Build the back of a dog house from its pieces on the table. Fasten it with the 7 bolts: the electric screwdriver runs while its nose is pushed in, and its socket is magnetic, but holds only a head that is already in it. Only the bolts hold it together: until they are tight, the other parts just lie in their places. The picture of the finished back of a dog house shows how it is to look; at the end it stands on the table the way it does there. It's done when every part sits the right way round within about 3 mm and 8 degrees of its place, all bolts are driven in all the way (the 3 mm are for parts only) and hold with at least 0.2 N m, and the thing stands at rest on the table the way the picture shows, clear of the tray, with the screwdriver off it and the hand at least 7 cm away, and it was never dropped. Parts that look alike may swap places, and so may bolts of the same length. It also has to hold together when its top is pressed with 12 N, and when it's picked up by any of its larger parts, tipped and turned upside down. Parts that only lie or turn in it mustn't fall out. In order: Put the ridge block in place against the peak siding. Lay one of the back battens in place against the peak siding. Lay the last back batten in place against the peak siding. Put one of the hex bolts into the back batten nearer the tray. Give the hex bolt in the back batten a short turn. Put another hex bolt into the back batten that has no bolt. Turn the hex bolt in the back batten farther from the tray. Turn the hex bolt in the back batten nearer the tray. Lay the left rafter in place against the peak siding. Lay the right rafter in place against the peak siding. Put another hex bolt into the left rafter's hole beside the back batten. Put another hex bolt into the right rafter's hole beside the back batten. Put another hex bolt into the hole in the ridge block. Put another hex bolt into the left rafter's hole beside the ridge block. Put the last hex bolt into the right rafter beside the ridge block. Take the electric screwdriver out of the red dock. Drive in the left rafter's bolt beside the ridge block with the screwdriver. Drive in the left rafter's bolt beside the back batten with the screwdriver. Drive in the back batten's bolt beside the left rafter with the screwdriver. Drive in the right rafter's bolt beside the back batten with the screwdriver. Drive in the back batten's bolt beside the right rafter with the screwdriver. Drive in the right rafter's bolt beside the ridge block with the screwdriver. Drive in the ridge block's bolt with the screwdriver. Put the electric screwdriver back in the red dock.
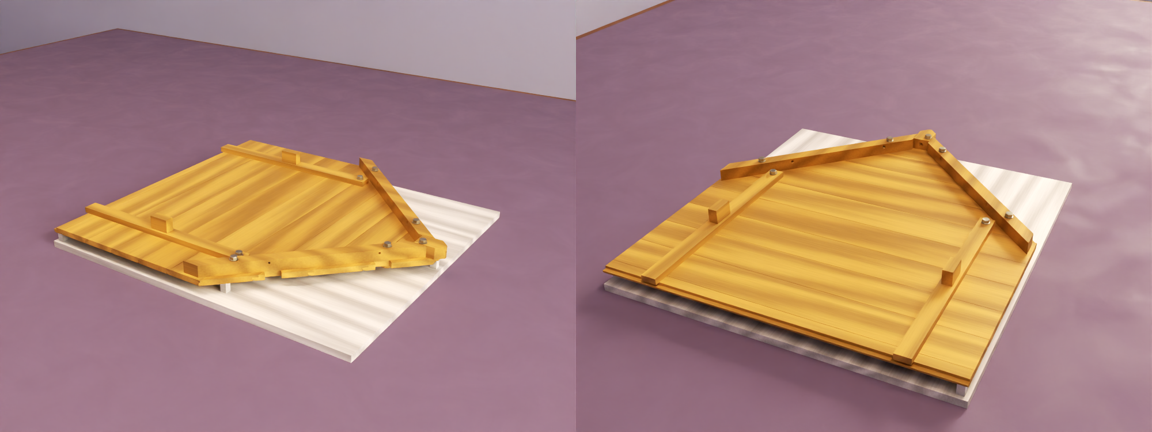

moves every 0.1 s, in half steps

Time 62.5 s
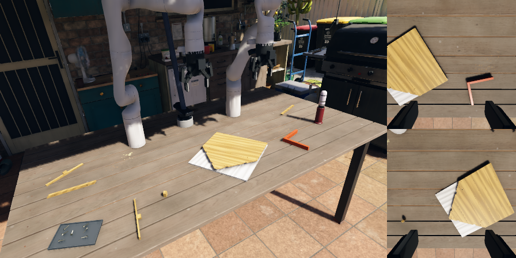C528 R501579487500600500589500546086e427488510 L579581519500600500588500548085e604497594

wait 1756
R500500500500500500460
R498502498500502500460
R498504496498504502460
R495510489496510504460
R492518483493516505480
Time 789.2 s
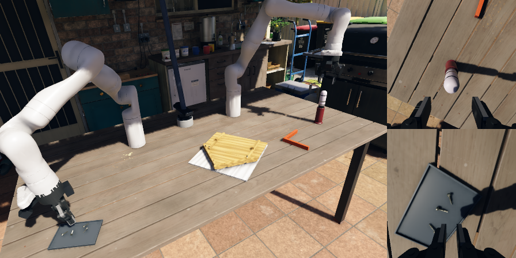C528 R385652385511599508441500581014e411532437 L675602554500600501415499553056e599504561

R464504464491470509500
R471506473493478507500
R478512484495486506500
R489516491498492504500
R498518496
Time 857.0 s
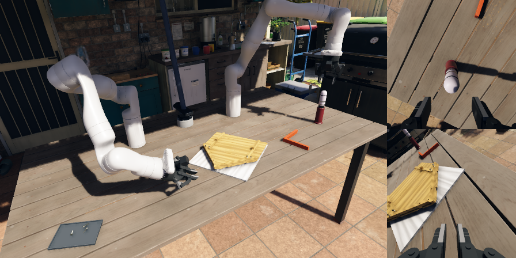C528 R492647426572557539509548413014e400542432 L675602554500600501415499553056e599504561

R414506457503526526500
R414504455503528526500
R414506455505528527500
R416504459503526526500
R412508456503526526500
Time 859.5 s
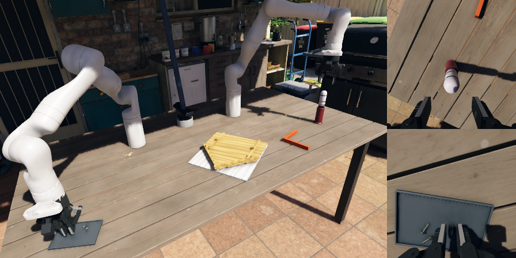C528 R388656375499600505402500479014e412533436 L675602554500600501415499553056e599504561

R500510500500500500500
R502506500
hold
R500500500
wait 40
R500502500
R500504498
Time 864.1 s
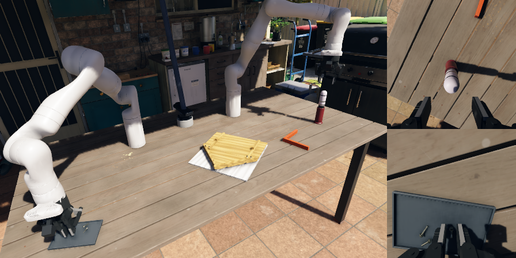C528 R388657375499600505402500479014e412534436 L675602554500600501415499553056e599504561

R500508500
R500510500
R500512500
R500512500
R500508500
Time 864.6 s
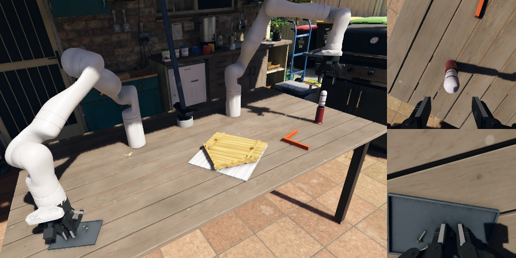C528 R388660375499600505402500479014e412536435 L675602554500600501415499553056e599504561

hold
R500500500500500500493
hold
hold
hold
R500502500500500500497
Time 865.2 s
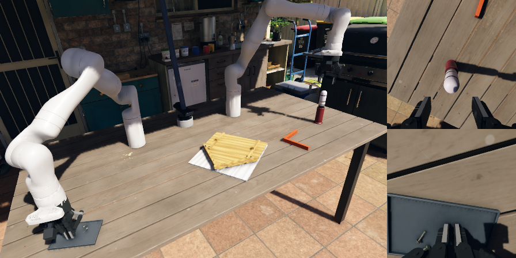C528 R388660375499600505402500479007e412536435 L675602554500600501415499553056e599504561

hold
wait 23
R500498500
R500492500
R500480500
R500464498
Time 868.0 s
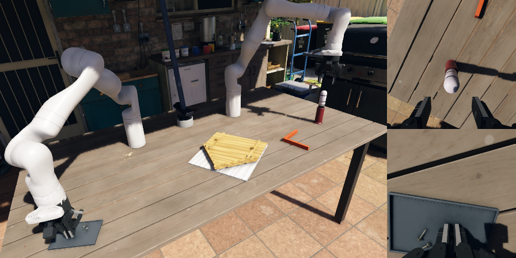C528 R388658375499600505402500479006e412535435 L675602554500600501415499553056e599504561

R508464503500496498500
R519476510499492494500
R534488520497486488500
R545492527498482482500
R559494534497476475500
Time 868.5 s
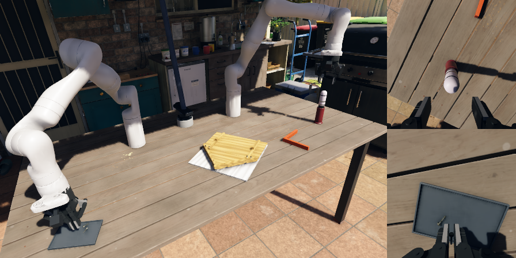C528 R395652379507600504405508469006e410528440 L675602554500600501415499553056e599504561

R562494537497474474500
R566494539497472474500
R568494539495472473500
R566496537495474471500e470488515
R566496537497472472500
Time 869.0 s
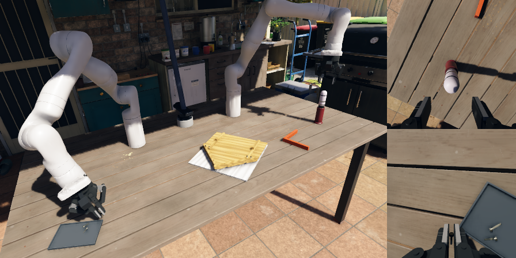C528 R412651388527596504418525448006e401522446 L675602554500600501415499553056e599504561

R568494539497472472500
R566494541497472474500
R564494539495472473500
R566496541495472471500
R564498541497474472500
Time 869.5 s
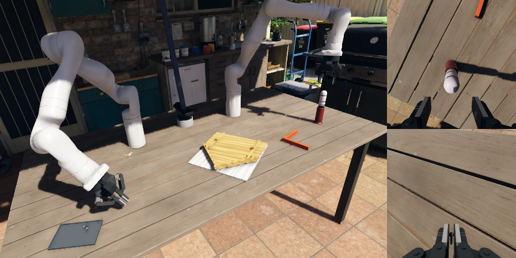C528 R432649400550586512446541426006e393523447 L675602554500600501415499553056e599504561

R566496539497474474500
R566496539497472474500
R566494539497472474500
R566496539497472472500
R568494541497472472500
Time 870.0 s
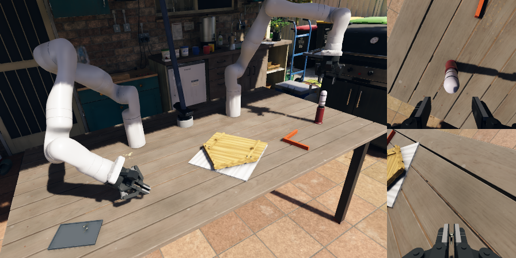C528 R449648410564574523475547416006e387529443 L675602554500600501415499553056e599504561

R564498541497472474500
R564494541495472473500
R564494539495472473500
R564494539497474474500
R566496541497472474500
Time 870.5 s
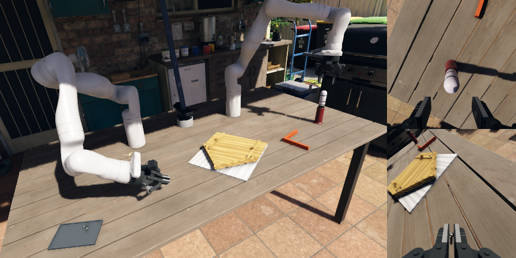C528 R469646422572556540513545412006e386540436 L675602554500600501415499553056e599504561

R566496541497472474500
R566494541497472474500
R564496541497472474500e527552469
R564496541497472472500
R566494539497472472500
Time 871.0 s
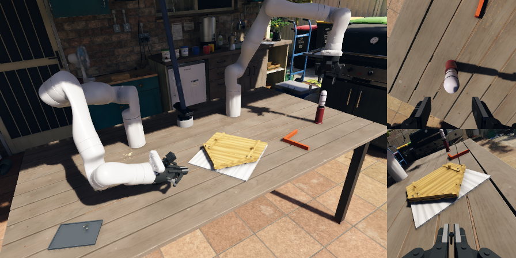C528 R485644433572542556543536417006e392554428 L675602554500600501415499553056e599504561

R564496539495474473500
R564496541495472473500
R564496541497472474500
R564496541497472474500
R562496541497474475500
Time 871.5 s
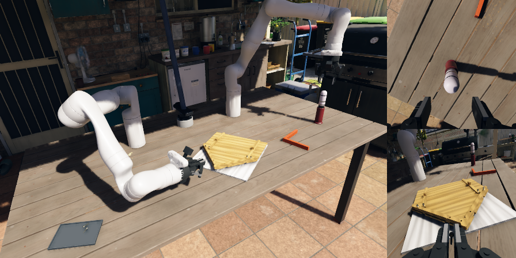C528 R504642446562526574573516433006e405570421 L675602554500600501415499553056e599504561

R560496537497476475500
R551498532496478479500
R538506524498482484500
R525512515499490490500
R511522509500496496500
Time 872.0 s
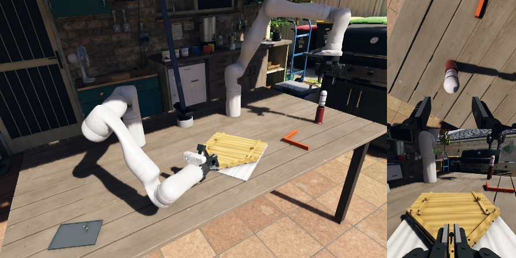C528 R516643454552518584585502447006e420582419 L675602554500600501415499553056e599504561

R504520502
R500518500
R502512500
R500508498
hold
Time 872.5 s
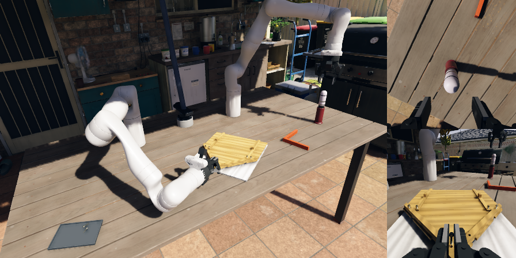C528 R517647454552518584585501447006e421585419 L675602554500600501415499553056e599504561

hold
hold
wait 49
R500502502498500498500
R500504500
R500506500
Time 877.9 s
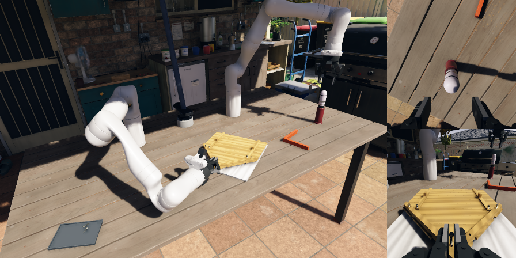C528 R516647454552518584585500447006e421586419 L675602554500600501415499553056e599504561

R500506500
R500506500
R500506500
R500506500
R500506500
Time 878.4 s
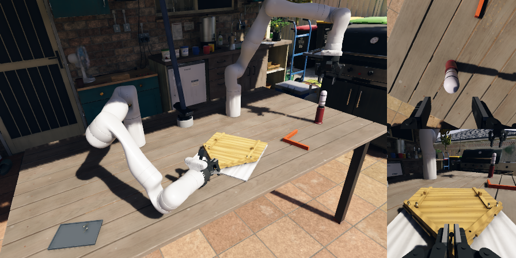C528 R516649454552518584585500447006e421587419 L675602554500600501415499553056e599504561

R500504500
R500504500
hold
R500502500
hold
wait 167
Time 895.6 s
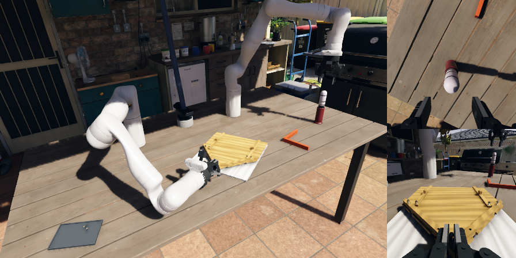C528 R516650454552518584585500447006e421588419 L675602554500600501415499553056e599504561

R500500500500500500508
hold
hold
hold
R500498500
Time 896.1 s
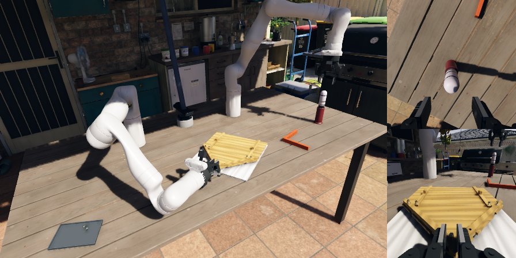C528 R516650454552518584585500447014e421588419 L675602554500600501415499553056e599504561

R500492500
R500484500e506482501
R498474498
R494470497500500502500
R485478490497504508500
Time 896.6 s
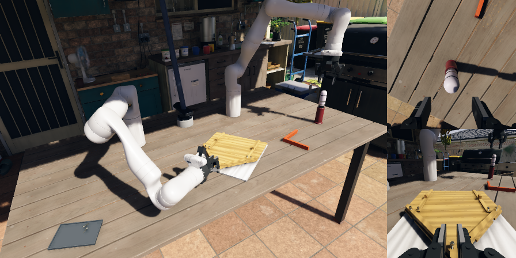C528 R516644454552519583585501447014e421583419 L675602554500600501415499553056e599504561

R470490479497510512500
R449500466494516517500
R434506457491520523500
R425504450491522527500
R419508449491524529514
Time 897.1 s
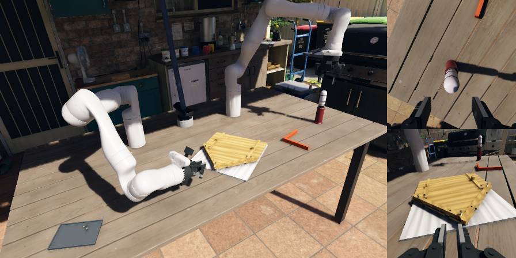C528 R502645444559533574575511435014e407567422 L675602554500600501415499553056e599504561

R417506447491524529500
R417504449491524529500
R415506449491524529500
R415504449489524529500
R417504449489522529500
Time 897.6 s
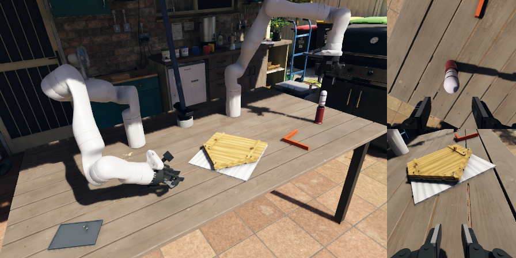C528 R478647428562557554551523417028e394548430 L675602554500600501415499553056e599504561

R417504449491522529500
R417506449491524529500
R417506447489524529500
R419502449491524529500e507448533
R417504449491524529500
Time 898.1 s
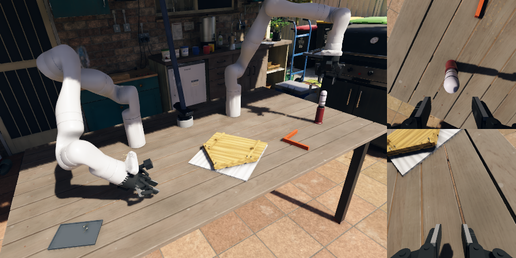C528 R455649414554577535524526406028e391534439 L675602554500600501415499553056e599504561

R419504449489522529500
R419506449491522531500
R419506447491524531500
R417506447489524529500
R415506449489524529500
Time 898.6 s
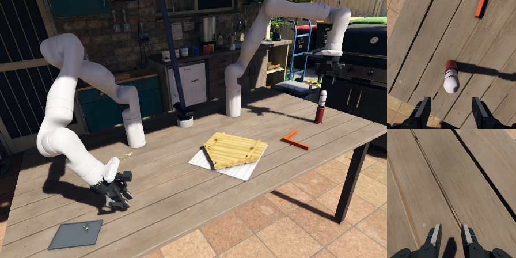C528 R432651399537591517496519402028e394525444 L675602554500600501415499553056e599504561

R417504449491524529500
R419502449491524529500
R417502449489524531500
R421504449489522529500
R426506454491520527500
